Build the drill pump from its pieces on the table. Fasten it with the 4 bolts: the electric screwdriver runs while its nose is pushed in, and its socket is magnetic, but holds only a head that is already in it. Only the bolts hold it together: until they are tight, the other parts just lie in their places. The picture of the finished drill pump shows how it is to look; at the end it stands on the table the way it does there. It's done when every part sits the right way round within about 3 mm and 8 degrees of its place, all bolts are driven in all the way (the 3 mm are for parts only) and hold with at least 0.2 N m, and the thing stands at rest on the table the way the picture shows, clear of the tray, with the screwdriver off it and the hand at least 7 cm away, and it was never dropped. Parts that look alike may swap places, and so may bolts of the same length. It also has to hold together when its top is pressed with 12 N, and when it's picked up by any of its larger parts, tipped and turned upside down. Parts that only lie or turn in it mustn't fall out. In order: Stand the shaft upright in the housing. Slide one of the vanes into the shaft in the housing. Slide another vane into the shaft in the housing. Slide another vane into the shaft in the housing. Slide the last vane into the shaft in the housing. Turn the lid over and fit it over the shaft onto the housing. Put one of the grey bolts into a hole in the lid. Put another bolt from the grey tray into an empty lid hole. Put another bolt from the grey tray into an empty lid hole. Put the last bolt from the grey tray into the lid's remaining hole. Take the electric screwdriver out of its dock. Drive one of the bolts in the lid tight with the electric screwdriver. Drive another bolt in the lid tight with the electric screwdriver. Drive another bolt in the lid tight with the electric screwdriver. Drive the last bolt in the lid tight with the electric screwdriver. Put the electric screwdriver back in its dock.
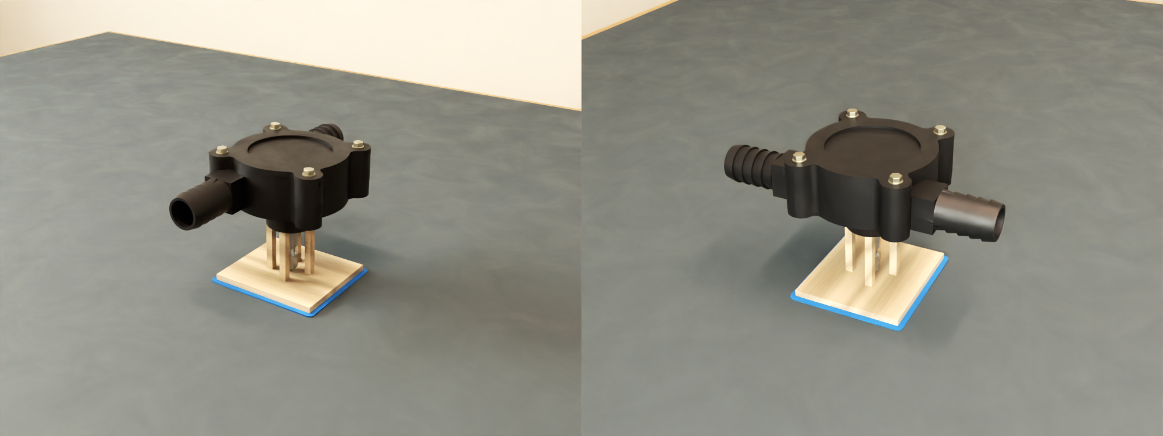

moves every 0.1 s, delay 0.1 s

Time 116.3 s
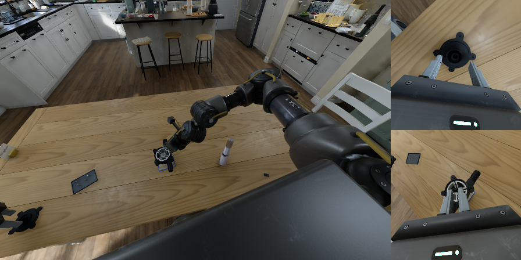C551 R462636333438575522545511588013e557565351 L308668260500600500416500554064e345562224

R498521502
R501517500
R501508500
hold
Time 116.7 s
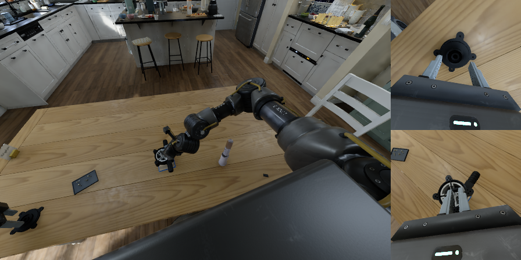C551 R459646334441574531546500589013e551573349 L308669260500600500416500554064e345564224

hold
hold
hold
hold
hold
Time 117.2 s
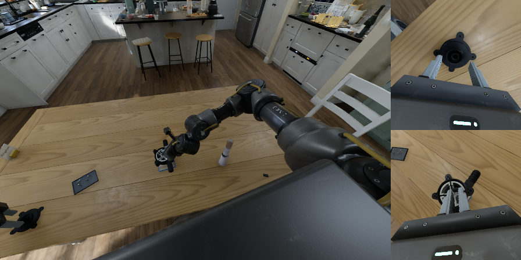C551 R459647333441574531546500589013e552574349 L308669260500600500416500554064e345563224

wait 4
R500502500
R500504500500501500500
R501505500
R501504500
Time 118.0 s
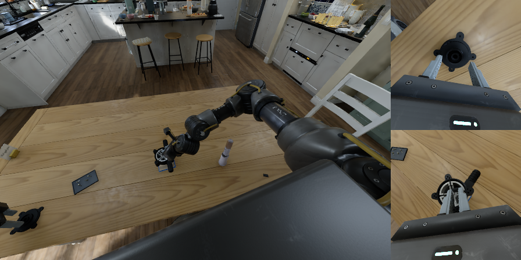C551 R459648334441574531547500588013e552574349 L308669260500600500416500554064e345563224

R501504500501500500500
R500504500
R500505500
R500505500
